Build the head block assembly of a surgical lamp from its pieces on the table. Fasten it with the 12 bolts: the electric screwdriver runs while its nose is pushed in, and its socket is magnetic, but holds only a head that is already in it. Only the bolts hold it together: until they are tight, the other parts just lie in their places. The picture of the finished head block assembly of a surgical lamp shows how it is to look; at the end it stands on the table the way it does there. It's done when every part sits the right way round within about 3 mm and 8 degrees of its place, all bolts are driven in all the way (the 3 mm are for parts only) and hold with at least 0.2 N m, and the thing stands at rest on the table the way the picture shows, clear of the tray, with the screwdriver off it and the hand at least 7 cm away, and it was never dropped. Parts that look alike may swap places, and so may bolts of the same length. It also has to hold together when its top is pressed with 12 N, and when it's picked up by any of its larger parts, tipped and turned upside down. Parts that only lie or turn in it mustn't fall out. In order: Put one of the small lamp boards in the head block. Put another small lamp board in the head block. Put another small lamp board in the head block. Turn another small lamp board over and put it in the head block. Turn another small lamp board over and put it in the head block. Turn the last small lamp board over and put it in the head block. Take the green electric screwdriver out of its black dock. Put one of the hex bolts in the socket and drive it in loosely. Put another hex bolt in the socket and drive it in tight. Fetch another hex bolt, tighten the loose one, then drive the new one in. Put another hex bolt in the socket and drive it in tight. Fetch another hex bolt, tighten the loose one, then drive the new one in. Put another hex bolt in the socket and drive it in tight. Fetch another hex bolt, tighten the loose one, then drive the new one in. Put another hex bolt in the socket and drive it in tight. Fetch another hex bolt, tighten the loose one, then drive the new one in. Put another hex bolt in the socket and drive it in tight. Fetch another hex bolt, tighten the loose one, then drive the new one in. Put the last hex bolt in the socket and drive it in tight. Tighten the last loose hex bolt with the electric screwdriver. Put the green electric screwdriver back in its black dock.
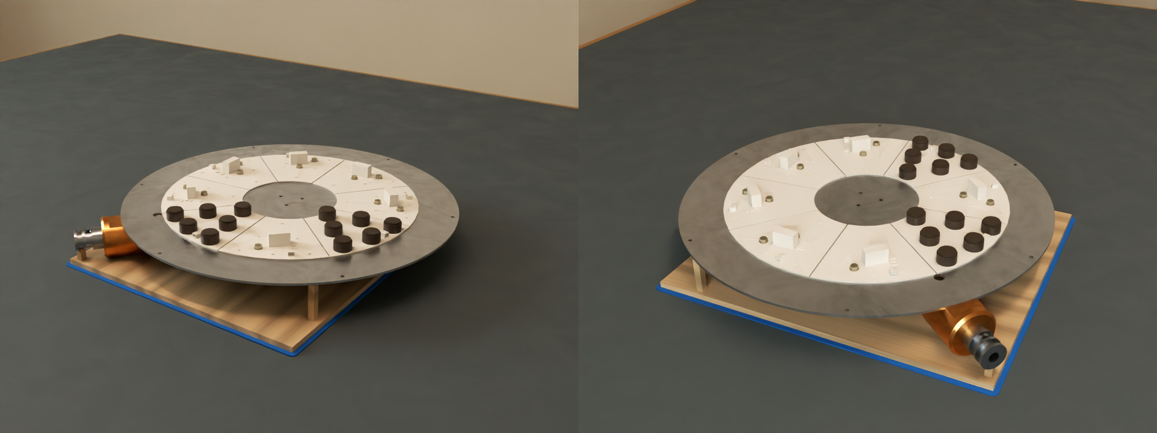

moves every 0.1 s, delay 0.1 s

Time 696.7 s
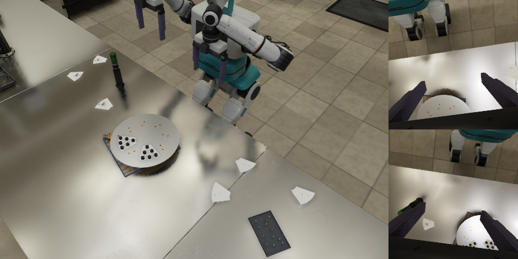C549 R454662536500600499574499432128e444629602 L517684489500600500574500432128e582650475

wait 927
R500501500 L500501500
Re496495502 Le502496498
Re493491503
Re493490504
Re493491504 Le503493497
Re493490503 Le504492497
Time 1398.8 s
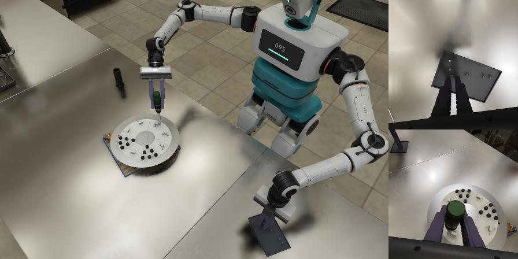C549 R463708462503571429400499494030e492656578 L566747351494599492574500433010e640669384

hold
hold
hold
hold
hold
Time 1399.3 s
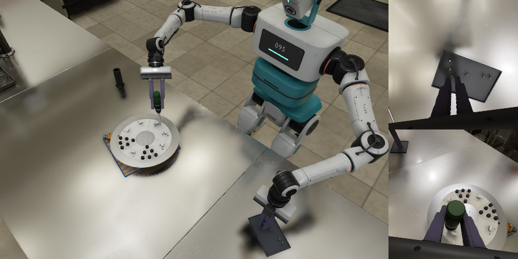C549 R463708462503571429400499494030e492656578 L566747351494599492574500433010e640669384

hold
hold
hold
hold
hold
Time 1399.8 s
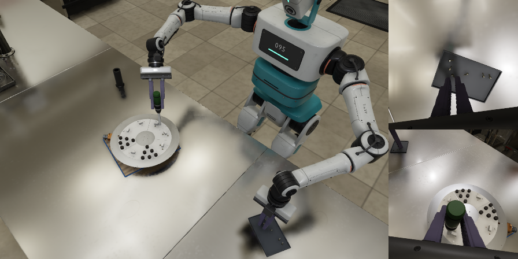C549 R463708462503571429400499494030e492656578 L566747351494599492574500433010e640669384

hold
hold
hold
hold
hold
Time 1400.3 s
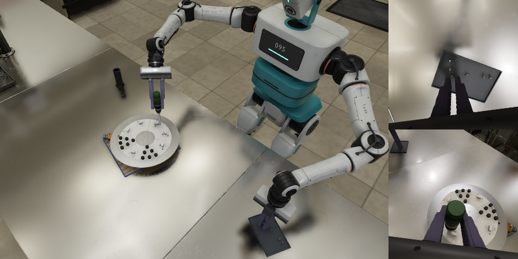C549 R463708462503571429400499494030e492656578 L566747351494599492574500433010e640669384

hold
hold
hold
hold
hold
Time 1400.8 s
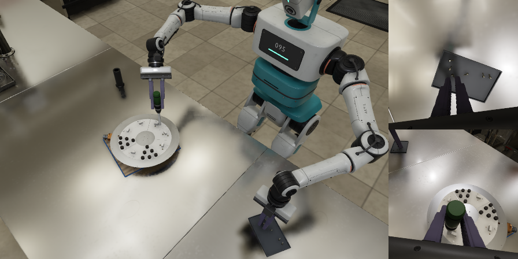C549 R463708462503571429400499494030e492656578 L566747351494599492574500433010e640669384

hold
hold
hold
hold
hold
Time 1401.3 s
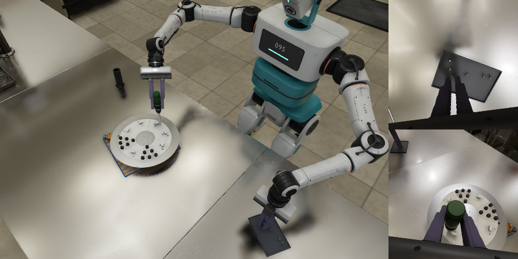C549 R463708462503571429400499494030e492656578 L566747351494599492574500433010e640669384

hold
hold
hold
hold
hold
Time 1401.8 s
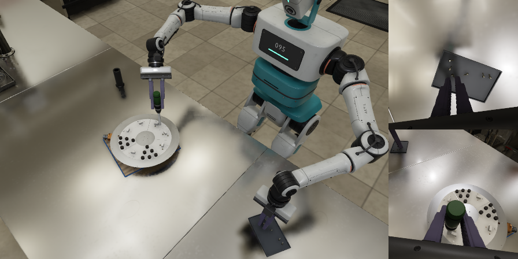C549 R463708462503571429400499494030e492656578 L566747351494599492574500433010e640669384

hold
hold
hold
hold
hold
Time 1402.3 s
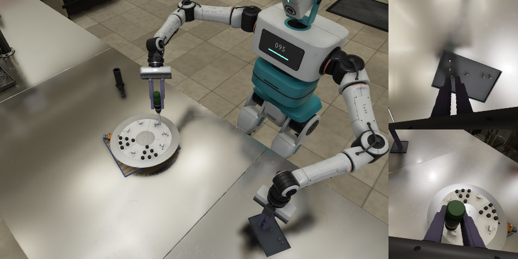C549 R463708462503571429400499494030e492656578 L566747351494599492574500433010e640669384

hold
hold
hold
hold
hold
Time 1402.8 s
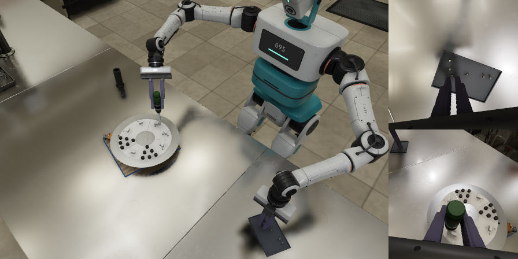C549 R463708462503571429400499494030e492656578 L566747351494599492574500433010e640669384

hold
hold
hold
hold
hold
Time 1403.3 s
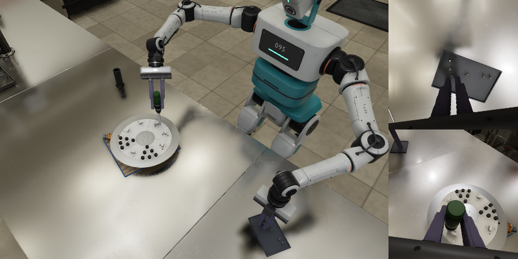C549 R463708462503571429400499494030e492656578 L566747351494599492574500433010e640669384

hold
hold
hold
hold
R500502500 L500500500500498500500
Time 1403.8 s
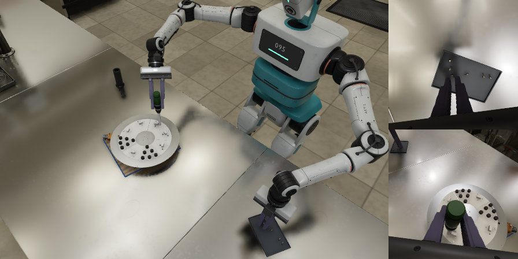C549 R463708462503571429400499494030e492656578 L566747351494599492574500433010e640669384

R500496500 L500500500500495500500
R498490499 L501500499500491499500
R494482498 L501500499501487499500
R489481495 L502499498501484500500
R486494493 L502500498501483500500
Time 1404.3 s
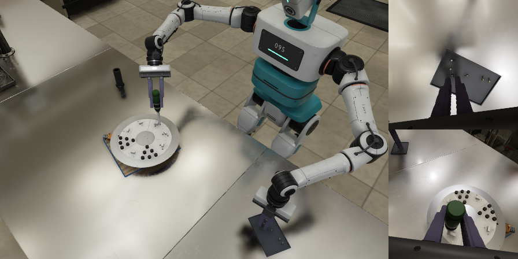C549 R461704462504571430400500494030e492655577 L566747351496600492583499444010e639669384

R489504493 L502501498501483500500
R495508497 L501501499501483499500
R499506500 L501500499501487499500
L500500499501491500500
L501500499500495500500
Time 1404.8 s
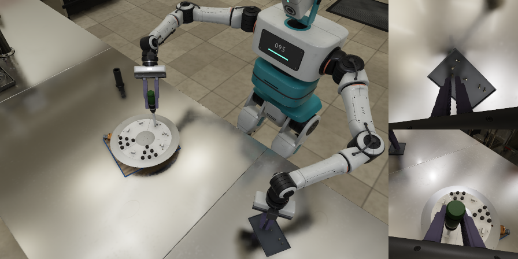C549 R457705460504571430400499494030e491656573 L567747350499600493596499471010e637669384

hold
L501500500500500500500
hold
hold
hold
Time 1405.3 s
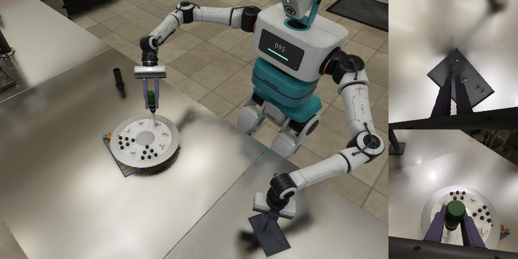C549 R457705460504571430400499494030e491656573 L567747350499600493597499476010e637669384

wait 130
R500501500 L500502501
R500502499 L499505501
R501502499 L499507500
R500502499 L500507500500500500490
R500501500 L500504500
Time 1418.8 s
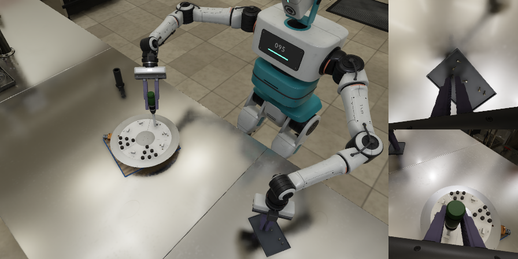C549 R457706459504571430400499494030e491656573 L567750350499600493597499476010e637670384

R501501501
hold
R500501501
R500502500
hold
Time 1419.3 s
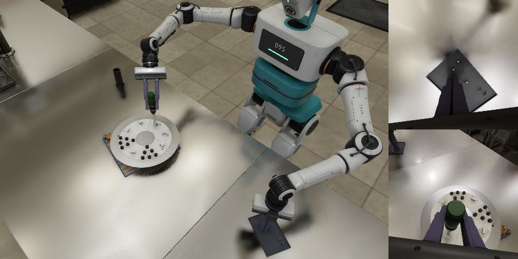C549 R457706459503571429400499494030e491657573 L567750350499600493597499476002e636670384

R500504500
R500506500
R500508500
R500508500
R500508500
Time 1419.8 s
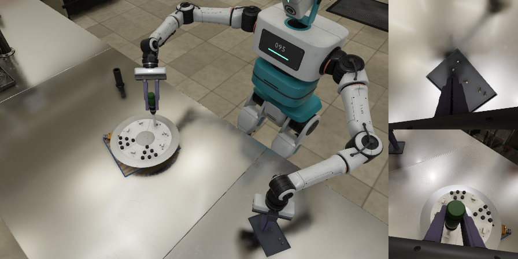C549 R457707459503571430400499494030e491657573 L567750350499600493597499476002e636670384

R500506500
hold
hold
hold
hold
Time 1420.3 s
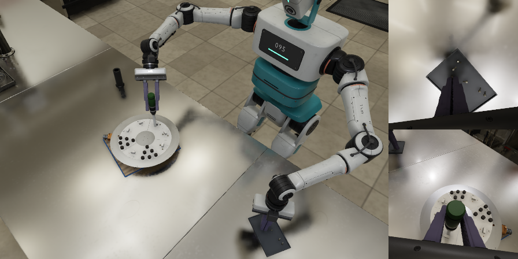C549 R457708459503571430400499494030e491657573 L567750350499600493597499476002e636670384

hold
R500506500
hold
hold
hold
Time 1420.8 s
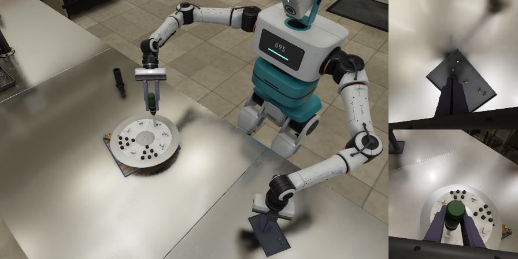C549 R457708459503571430400499494030e491657573 L567750350499600493597499476002e636670384

hold
hold
hold
R500506500
hold
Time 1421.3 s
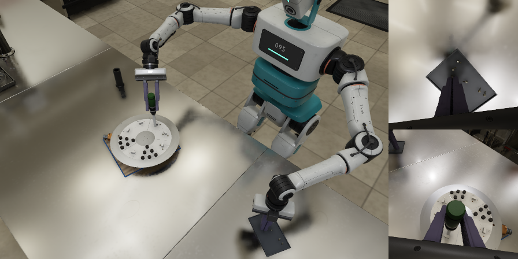C549 R457708459503571430400499494030e491657573 L567750350499600493597499476002e636670384

hold
hold
hold
hold
hold
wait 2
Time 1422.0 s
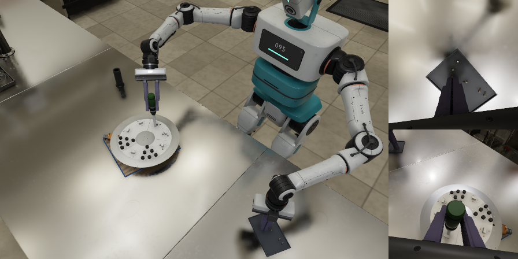C549 R457708459503571430400499494030e491657573 L567750350499600493597499476002e636670384

hold
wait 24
L500498500
L500491500
L497484501501499501500
L492480506504498501500
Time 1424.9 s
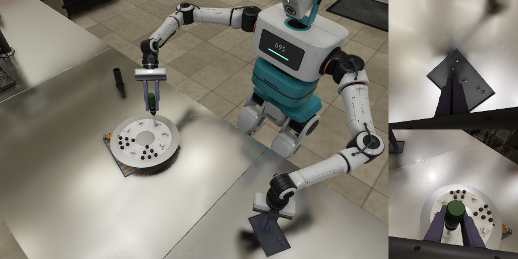C549 R457708459503571430400499494030e491657573 L567747350499600493597500476002e637670384

L486481513507496502500
L479486519510493503500
L475492523513491504500
L473495524514491504500
L471496525514491505500
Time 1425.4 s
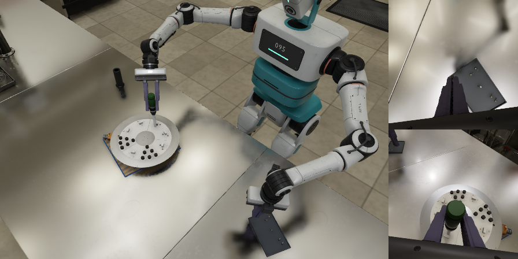C549 R457708459503571430400499494030e491657573 L557739360493599511599508488002e631668384

L471496526514491505500
L471496525514491505500
L471496524514491505500
L471496525514490505500
L471495525514490505500
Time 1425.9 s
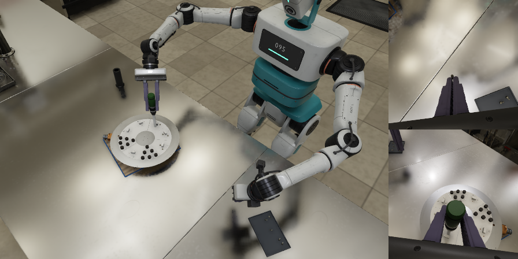C549 R457708459503571430400499494030e491657573 L542737374480592535598517510002e621671387

L470494524514491505500
L470495524514491505500
R500502500 L471495524514490505500
R500495500 L471494523514490505500
R501486499 L471494523515491506500
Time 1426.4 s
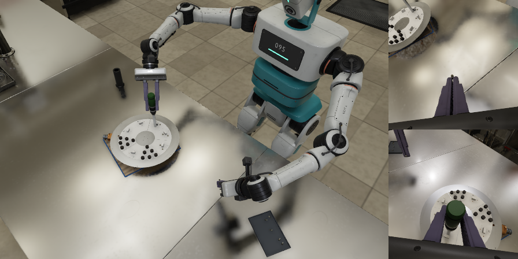C549 R457707459503571430400499494030e491657573 L526733388465577553592520533002e614675391

R502471497500501500500 L471493523515491506500
R506463490500503500500 L472493523514490505500
R514470477500507500500 L471493522513490505500
R519478467500511500500e496483484 L470494522514491505500
R522482462500512500500 L471493522515490505500e494514510
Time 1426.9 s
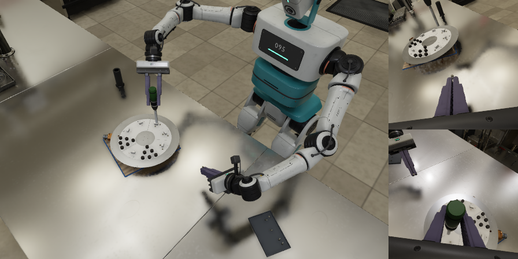C549 R461694452498571430400499502030e490652571 L509730401448556564583516554002e610682396

R523483461499513500500e496483472 L472493522514490505500
R524485461499513500500 L472493521514490505500e498519510
R524482461499513500500e500481463 L472492521514491505500
R523485462500513499500 L474494520513491505500
R523482462500513499500 L477493517511492505500
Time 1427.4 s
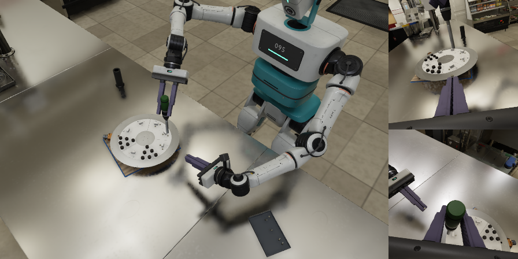C549 R474685430481571432404499526030e488643554 L494726413432533566571505570002e606690402

R523485464500513500500 L484496512508494503500
R520489467499511500500 L490498507505496502500
R514497476499508500500
R509504486500505500500
R504510494
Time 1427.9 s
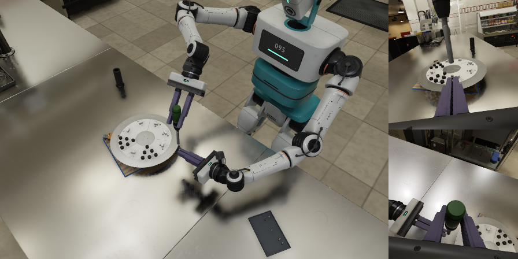C549 R484680413468571437411499545030e493636531 L487724418426523563565500576002e605695407

R501511499
R500506501499500500500
hold
hold
hold
